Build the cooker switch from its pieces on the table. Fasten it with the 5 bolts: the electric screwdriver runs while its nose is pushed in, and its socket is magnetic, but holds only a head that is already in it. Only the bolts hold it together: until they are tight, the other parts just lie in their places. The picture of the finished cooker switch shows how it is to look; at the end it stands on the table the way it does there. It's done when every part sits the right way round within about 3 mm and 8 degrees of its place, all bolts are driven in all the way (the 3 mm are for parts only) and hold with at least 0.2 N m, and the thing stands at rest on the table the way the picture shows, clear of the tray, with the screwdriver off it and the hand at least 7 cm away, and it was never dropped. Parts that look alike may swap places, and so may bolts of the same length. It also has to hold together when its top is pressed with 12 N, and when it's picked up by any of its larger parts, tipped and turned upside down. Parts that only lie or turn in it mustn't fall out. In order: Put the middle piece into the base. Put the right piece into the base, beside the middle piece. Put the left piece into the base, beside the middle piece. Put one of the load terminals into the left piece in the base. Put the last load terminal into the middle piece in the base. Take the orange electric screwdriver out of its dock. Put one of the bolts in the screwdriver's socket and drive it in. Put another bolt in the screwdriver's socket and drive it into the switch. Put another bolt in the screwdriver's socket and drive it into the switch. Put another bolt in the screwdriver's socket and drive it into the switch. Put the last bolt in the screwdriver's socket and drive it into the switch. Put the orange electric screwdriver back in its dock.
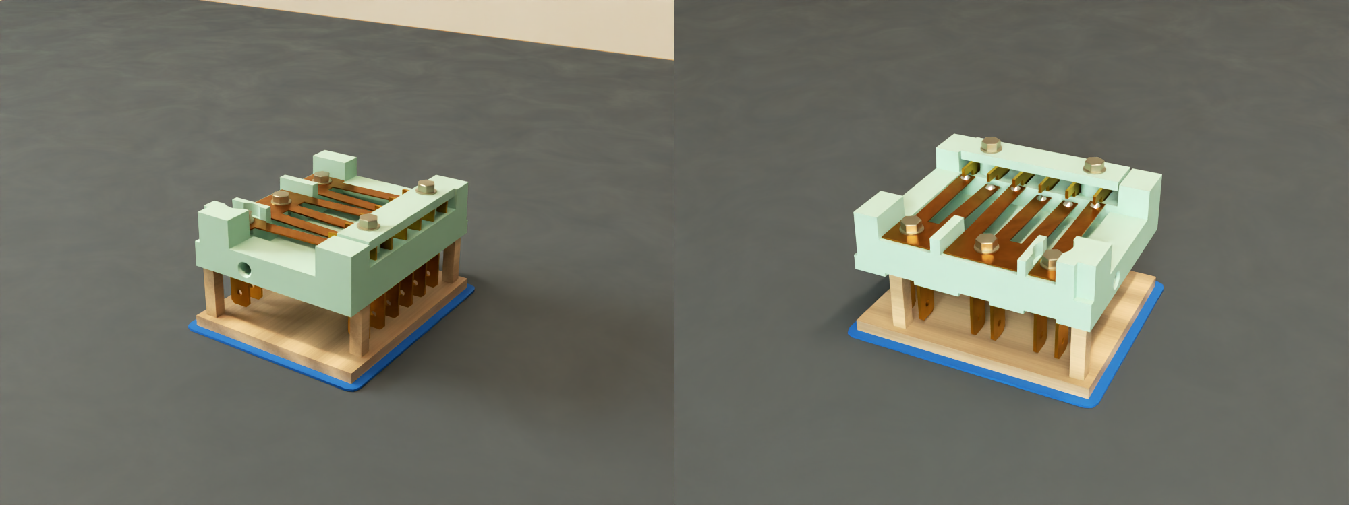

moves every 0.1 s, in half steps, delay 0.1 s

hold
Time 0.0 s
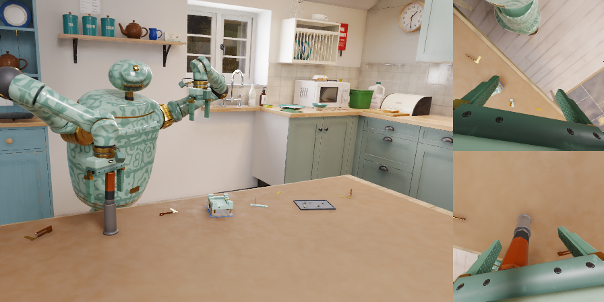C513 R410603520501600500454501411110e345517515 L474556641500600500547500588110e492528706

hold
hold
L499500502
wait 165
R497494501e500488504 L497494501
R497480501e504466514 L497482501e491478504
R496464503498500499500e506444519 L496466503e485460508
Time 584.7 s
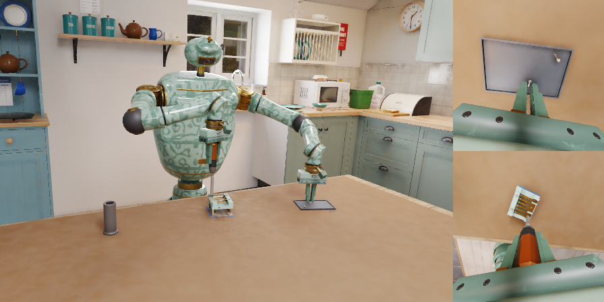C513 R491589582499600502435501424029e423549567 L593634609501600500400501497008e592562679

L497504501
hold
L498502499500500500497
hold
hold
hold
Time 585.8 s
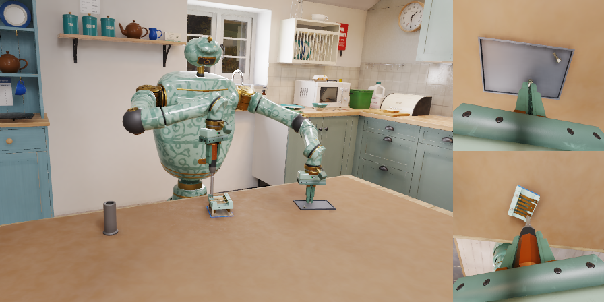C513 R491589582499600502435501424029e423549567 L592634609501600500400501497003e592562679

hold
hold
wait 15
R500496500 L499500502
R504484500 L502488501
R510470502 L501470503499496502500
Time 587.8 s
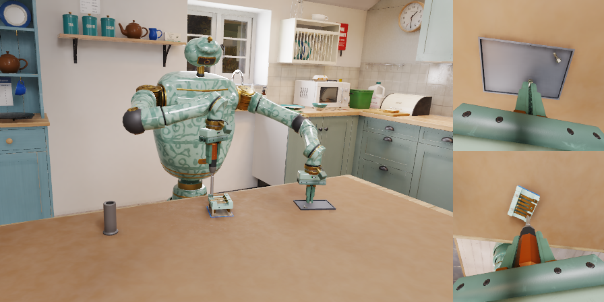C513 R491588582499600502435501424029e423548567 L593634609501600500400501497003e592562679

R532460507 L493452501496482505500
R555458513 L485444500495464507500
R572464514e575474513 L476452496493440512500
R581472515 L471466492490422518500
R588476514 L465478489491414522500
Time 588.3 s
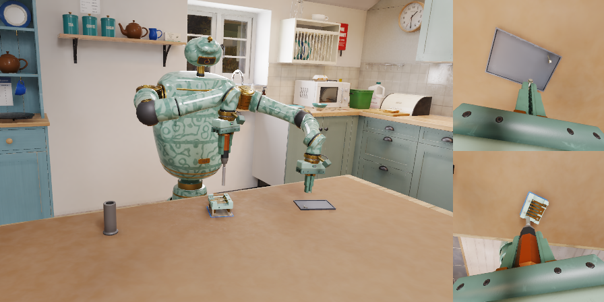C513 R506579585498600502435500424029e439540569 L588622608493599493411491456003e595556683

R590478513 L463486489493412525500
R584482512e581492535 L463494491494412528500
R575488513 L463498491497412532500
R553498509 L463498491501414533500e506498518
R527506503 L465496491502416536500
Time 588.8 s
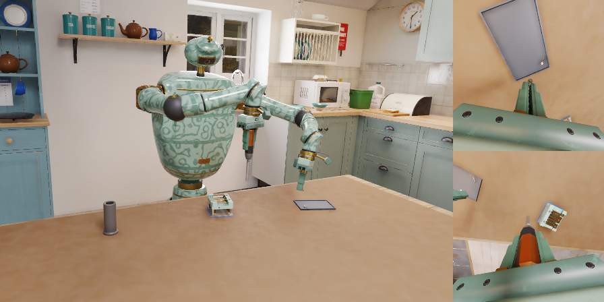C513 R527575588498600502435500424029e459537578 L578620604479595478476473407003e596556688

R509506499 L464494493505416539500
L464496493507418540500
L465496491510418543500
R499498502 L463496491511420546500
L463496491514422549500
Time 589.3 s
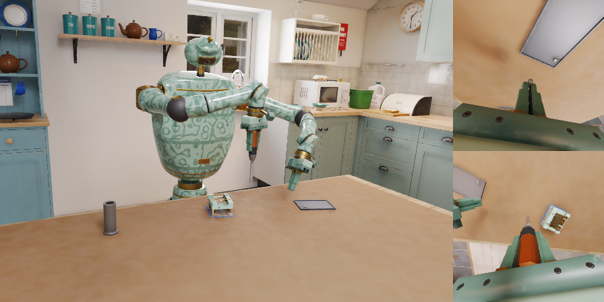C513 R528576588499600502435501424029e460538578 L568619601466586462564491423003e597558693

L462496492515426550500
L464494493517428553500e500500511
L464494493519430556500
L464494493521432557500
L464496493525434559500
